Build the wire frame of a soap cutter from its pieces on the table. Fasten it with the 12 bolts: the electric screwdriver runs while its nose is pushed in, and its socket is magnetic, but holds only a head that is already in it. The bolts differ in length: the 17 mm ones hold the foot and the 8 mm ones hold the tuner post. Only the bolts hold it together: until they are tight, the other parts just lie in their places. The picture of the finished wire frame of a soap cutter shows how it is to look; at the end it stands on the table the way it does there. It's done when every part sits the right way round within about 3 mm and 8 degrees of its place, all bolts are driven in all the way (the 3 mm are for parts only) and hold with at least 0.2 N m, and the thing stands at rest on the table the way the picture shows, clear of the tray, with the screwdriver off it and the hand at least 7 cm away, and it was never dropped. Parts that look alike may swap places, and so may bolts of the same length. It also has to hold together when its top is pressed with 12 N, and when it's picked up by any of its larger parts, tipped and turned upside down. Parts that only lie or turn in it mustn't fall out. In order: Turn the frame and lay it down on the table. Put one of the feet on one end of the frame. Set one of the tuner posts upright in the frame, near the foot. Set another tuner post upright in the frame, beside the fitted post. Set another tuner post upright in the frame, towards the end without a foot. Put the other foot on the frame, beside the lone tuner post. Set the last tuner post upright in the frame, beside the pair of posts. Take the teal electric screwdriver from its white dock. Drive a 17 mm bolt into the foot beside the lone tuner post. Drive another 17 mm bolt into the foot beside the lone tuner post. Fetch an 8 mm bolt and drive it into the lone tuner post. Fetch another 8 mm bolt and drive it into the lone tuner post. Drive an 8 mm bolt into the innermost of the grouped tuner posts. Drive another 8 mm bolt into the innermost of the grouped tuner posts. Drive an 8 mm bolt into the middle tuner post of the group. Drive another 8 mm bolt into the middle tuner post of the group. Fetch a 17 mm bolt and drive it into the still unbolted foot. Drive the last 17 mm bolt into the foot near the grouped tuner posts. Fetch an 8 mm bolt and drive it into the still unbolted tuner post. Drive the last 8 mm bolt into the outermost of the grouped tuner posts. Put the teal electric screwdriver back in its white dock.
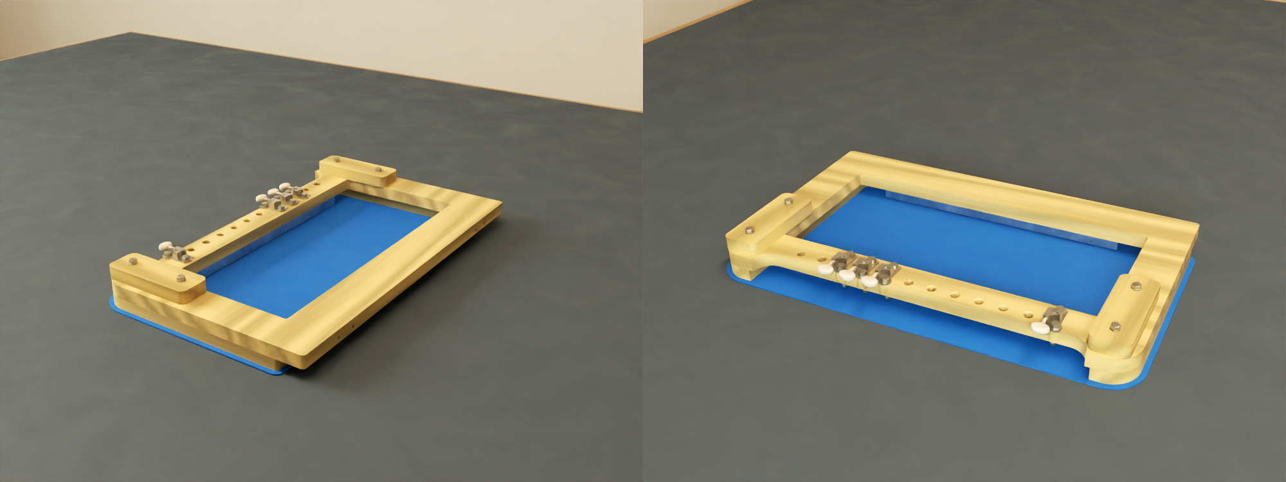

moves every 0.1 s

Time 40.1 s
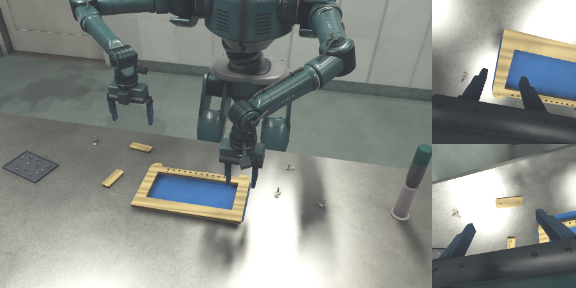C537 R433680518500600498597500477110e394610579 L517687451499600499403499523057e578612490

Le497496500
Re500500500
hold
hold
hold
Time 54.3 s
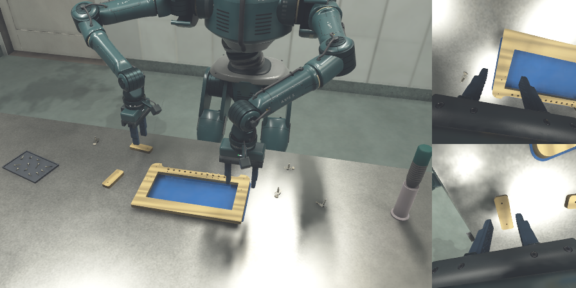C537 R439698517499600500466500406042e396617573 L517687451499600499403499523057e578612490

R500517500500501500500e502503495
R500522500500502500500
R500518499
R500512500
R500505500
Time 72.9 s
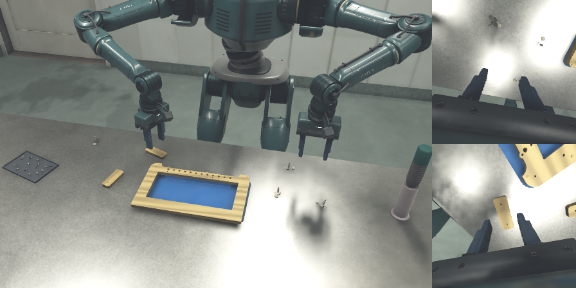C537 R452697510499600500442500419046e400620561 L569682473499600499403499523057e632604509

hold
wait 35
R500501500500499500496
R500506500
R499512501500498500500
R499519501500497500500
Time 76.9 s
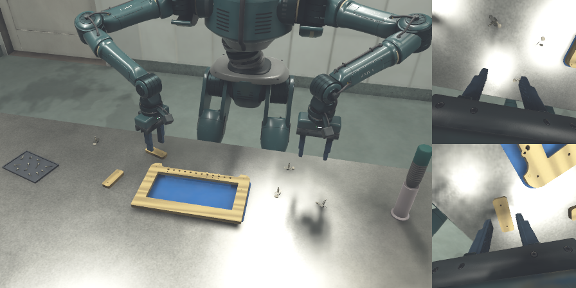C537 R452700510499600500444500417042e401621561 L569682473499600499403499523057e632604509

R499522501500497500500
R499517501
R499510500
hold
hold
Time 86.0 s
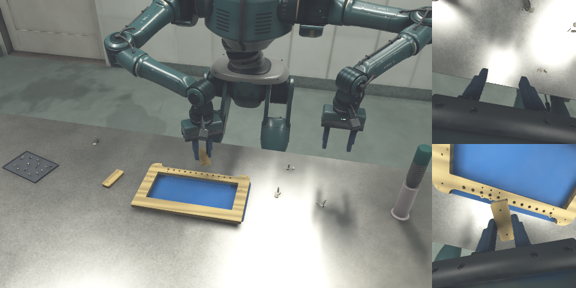C537 R493691484499600502404500474027e432625528 L587680481500600500403500523057e645605524

R544496473499522500500
R543495473499522500500
R541498474499521500500
R537504476499519500500
R528512481499514500500
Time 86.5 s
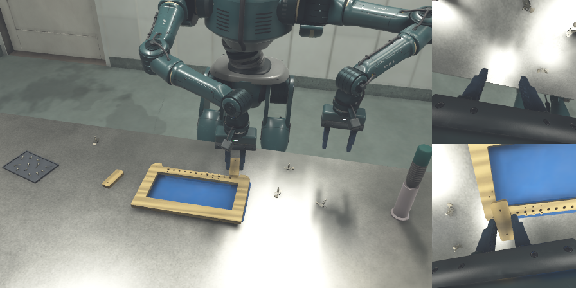C537 R516691470500600502401499513027e459626519 L587680481500600500403500523057e645605524

R515521489499508500500
R505523495
R500515498
R499508499499500500500
R499505500
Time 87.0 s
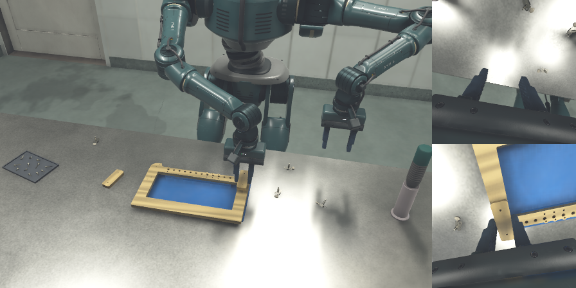C537 R520699467500600501402500521027e467630520 L587680481500600500403500523057e645605524

R500504500
hold
R500500500
hold
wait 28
R500501500501500500500
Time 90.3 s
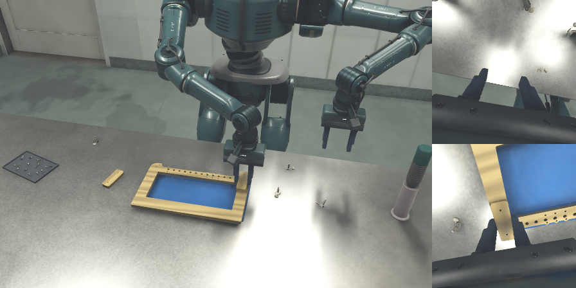C537 R520700467500600501402500521027e467631520 L587680481500600500403500523057e645605524

R500503500
R500503501501500500500
R500503501
R500502500
R500502499
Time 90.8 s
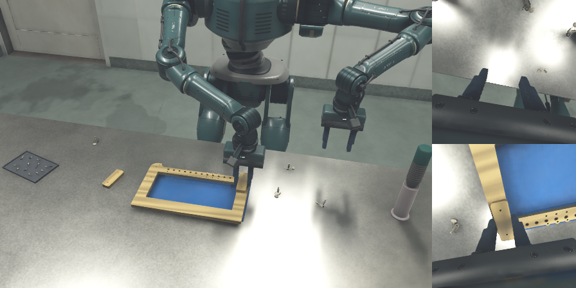C537 R520701467500600502402499521027e468631520 L587680481500600500403500523057e645605524

hold
R501501500
R501501500500500500500
R501502501
hold
R500502501
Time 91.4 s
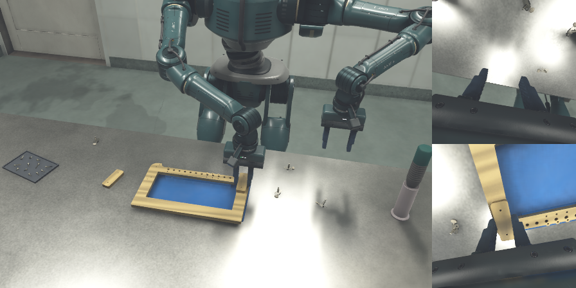C537 R520702467499600502402499521027e468631520 L587680481500600500403500523057e645605524

R500502500501500500500
hold
hold
R501503500
hold
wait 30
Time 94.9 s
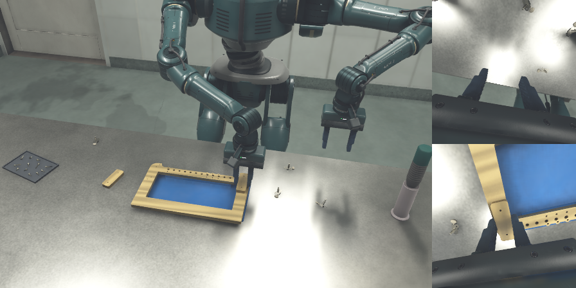C537 R520702467499600502402499521027e469631520 L587680481500600500403500523057e645605524

R501503500500500500515
hold
R500501500
hold
hold
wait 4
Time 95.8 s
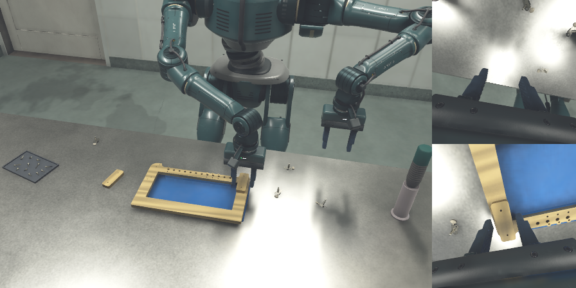C537 R520702467499600502402499521042e469632520 L587680481500600500403500523057e645605524

R500495500
R500487500
R500482500
R500482500
R500487500
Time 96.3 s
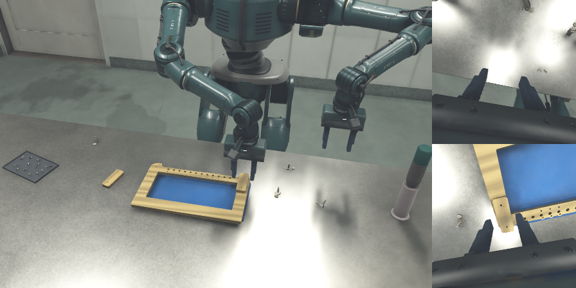C537 R520695467499600502402499521042e467628519 L587680481500600500403500523057e645605524

hold
hold
hold
hold
R500500500
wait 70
R497500502 L497500500500500500460
R492499505 L490500501500500500460
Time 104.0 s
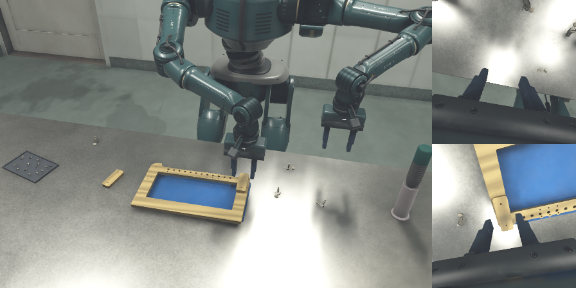C537 R520694467499600502402499521042e466628519 L587680481500600500403500523052e645605523

R482497510 L479500502500500500464
R472495516 L468500504
R464494521 L458499505
R460494524 L453499505e469495469
R459494525 L455504505
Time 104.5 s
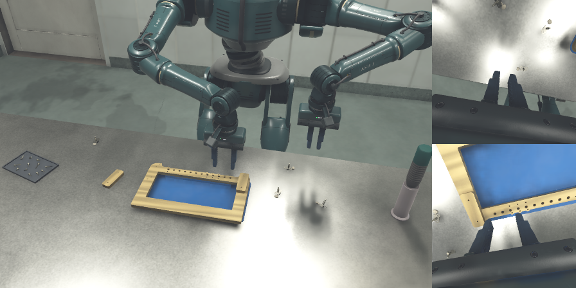C537 R504692476499600502402499521042e445627523 L568680483500600500403500523016e634604511

R459493525 L462512504
R459493525 L473517504
R459493525 L487517502
R458493525500500499500 L496512500
R458493525
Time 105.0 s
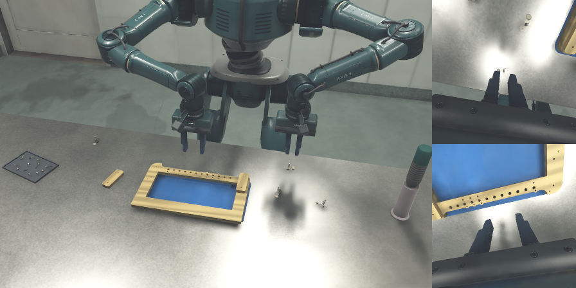C537 R481688489500600501402500521042e421624535 L556687484500600500403500523016e624607503

R458493525 L500501500
R458493524
R459493524e471489535
R459493524
R459494524
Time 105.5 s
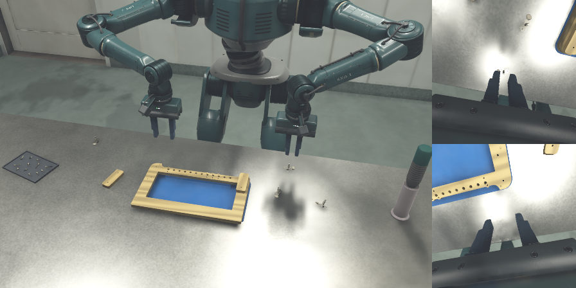C537 R459684502500600501402500521042e404619555 L556688484500600500403500523016e624607503

R459494524
R460494524500500500500
R462494523
R469495519
R478496513
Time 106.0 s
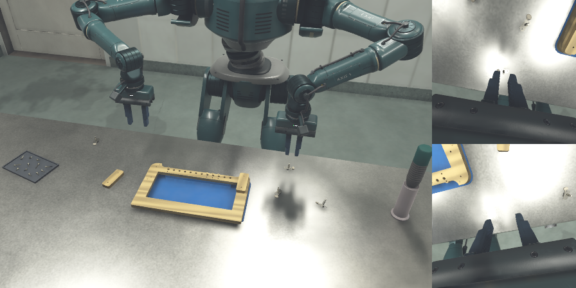C537 R438681514500600501402500521042e395615577 L556688484500600500403500523016e624607503

R487498507
hold
hold
hold
hold
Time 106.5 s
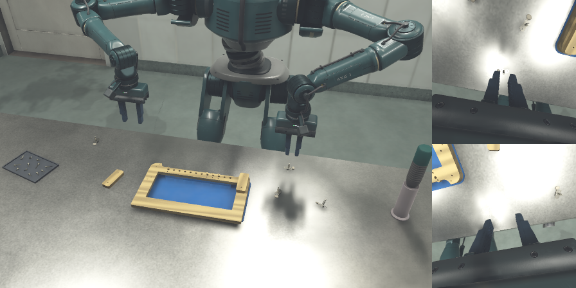C537 R435680516500600501402500521042e394615580 L556688484500600500403500523016e624607503

hold
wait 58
L500502501
L500507504
L500514508
L501523512
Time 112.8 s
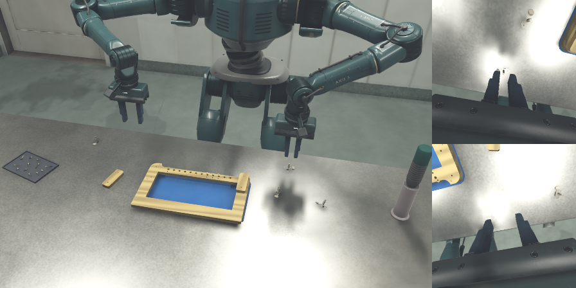C537 R435680516500600501402500521042e394615580 L556692486500600500403500522016e624608503

L501526512e497510498
Re500497500 L500522508
L500513503e498505499
L500506501
hold
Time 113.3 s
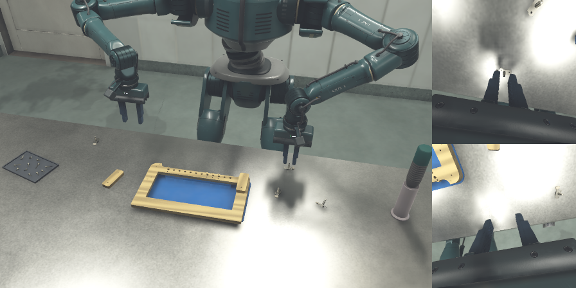C537 R435680516500600501402500521042e394615580 L557701489500600500403500523016e622612502

hold
L500500500
hold
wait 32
L500503500
L500506500
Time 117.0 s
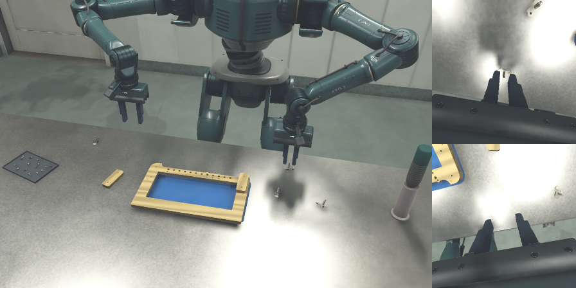C537 R435680516500600501402500521042e394615580 L557701489500600500403500523016e622612502

L500509500
L501510500
L501508500
L500506500
hold
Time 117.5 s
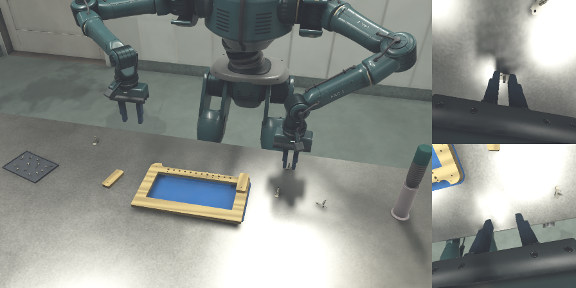C537 R435680516500600501402500521042e394615580 L557705489500600500403500523016e621615502

hold
L500500500500500500494
hold
hold
L500500500500500500497
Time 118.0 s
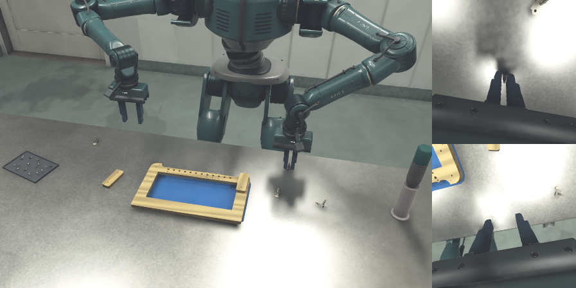C537 R435680516500600501402500521042e394615580 L557705489500600500403500523006e621615502

hold
L500500500500500500497
hold
hold
L500500500500500500504
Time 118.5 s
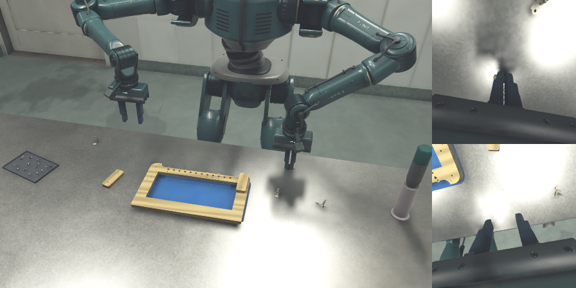C537 R435680516500600501402500521042e394615580 L557705489500600500403500523004e621615502

hold
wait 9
R500500500500500500491 L500499500
R502499499499498498500 L500492500
R506499499499496496500 L499483500
R512498498498493492500 L498469501500499501500
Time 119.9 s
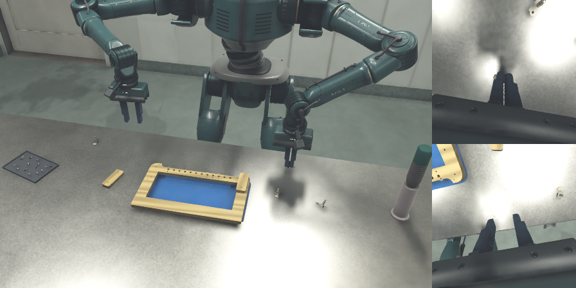C537 R435680516502600501402502519033e394615580 L557703489500600500403500523004e622613502

R517497495496490488500 L496461501501496504500
R520497494494488486500 L490464502503491509500e513486508
R522496494493487484500 L483474503506485513500
R524496494492486483500e499498505 L479484503508482516500
R524496494491486484500 L478491504509481517500
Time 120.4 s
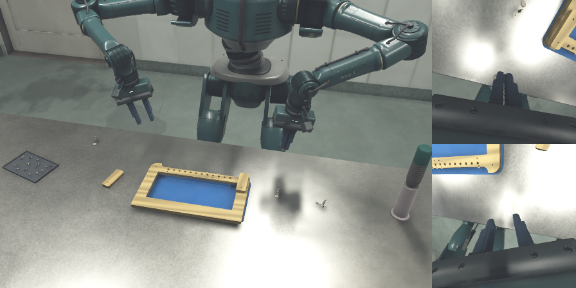C537 R446678514527596495404527497033e393615583 L551686490484599504401484505004e629609506

R525494493490486484500 L478493504510481517500
R524494494490487484500 L478492504511482517500e509505507
R523495494488487484500 L478492503512483517500
R524494494487488484500 L478491503513483516500
R524493493487488484500 L479490504515483516500
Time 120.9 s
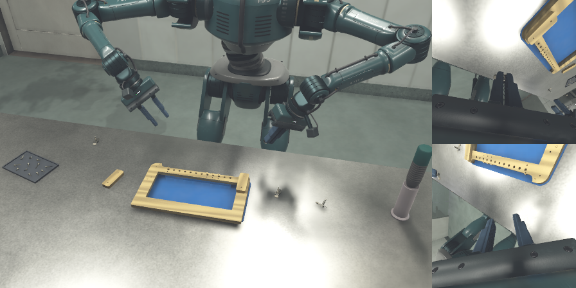C537 R460674510559580487422551463033e393618585 L538682493449585512418456463004e633613510

R523494493486489484500 L479491504516484516500
R523494494485490485500 L479491503517485516500
R524493494484490485500 L479491503518486515500
R523492494483491485500 L480490503519488515500
R522492494483492485500 L479490504520489515500
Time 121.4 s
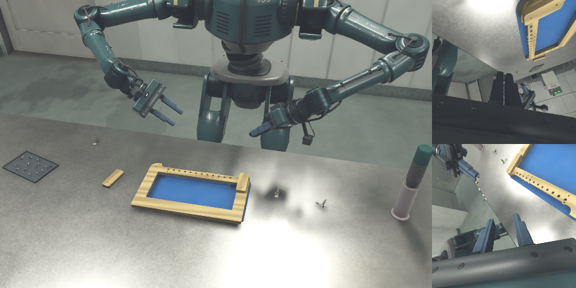C537 R472671508580558482445556438033e394624583 L528677494425564518444454432004e634621512

R522493494483493486500 L479490504520489514500
R522493494482494486500 L480489504521490514500e495519504
R522492495481495486500 L481489503522492514500
R521492495481496486500 L481490503522494514500e492532508
R521493495481497485500 L481490503523495514500e491540511
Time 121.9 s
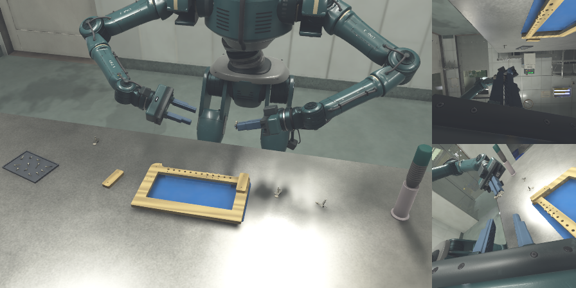C537 R484666505595524478470542414033e398634581 L515671496407530523469477408004e631634514

R522492494482498486500 L482488503522495514500e489538513
R527494493486499490500 L485490503519497512500e488533512
R530496493490499493500 L488492502516499509500
R526498494495499496500 L491495501512499506500e491520507
R517499496498500499500 L494497501507499504500
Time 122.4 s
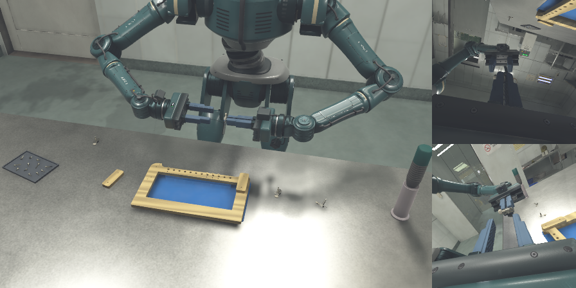C537 R498664502598502478478526406033e406647576 L508666497403503524476504403004e625649519

R508500498 L498499501
hold
R500500500
hold
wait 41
R502500499
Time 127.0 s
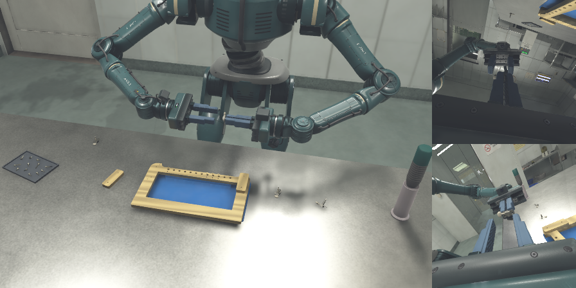C537 R500664502597502478478525406033e406648575 L507666498403501524476505403004e625651520

R505499499500501500500
R508499498
R510500498500502500500
R510500497
R509499498500501500500
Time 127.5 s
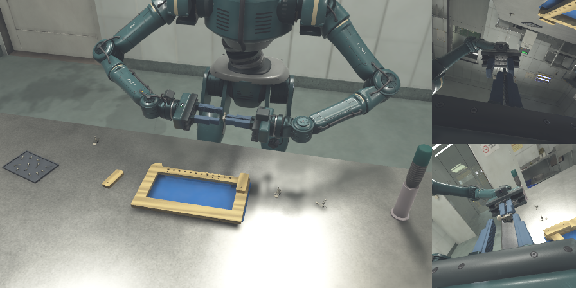C537 R504663501597502475476526406033e408649573 L507666498403501524476505403004e625651520

R507499498500501500500
R504500499
R502500500
R502500500
hold
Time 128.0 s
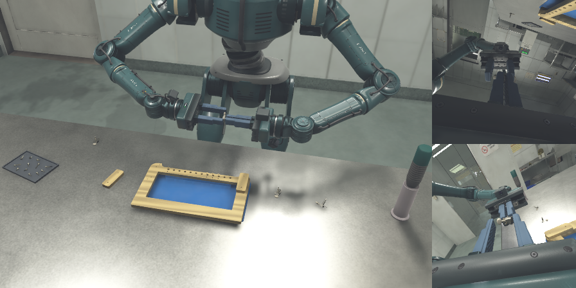C537 R506663500597502474475526407033e409650572 L507666498403501524476505403004e625651520

R501500499
R501500499
R502500499
hold
hold
